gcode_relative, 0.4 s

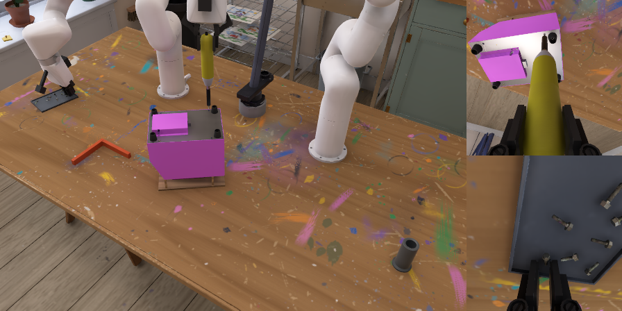R 311 -641 32, -24 -1 -97, 3 -100 0, 10. L 298 23 410, 23 12 -96, -50 87 -1, 33. Camera 1132 648 928, -63 -41 -66, -55 84 1

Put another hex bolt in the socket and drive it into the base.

T1 G91 G1 X-0.3 Y-1.3 Z-3.7 A0.3 B0.2 C0.0 S0.0
T2 G91 G1 X-0.1 Y0.0 Z-7.5 A0.0 B0.0 C0.0 S0.0
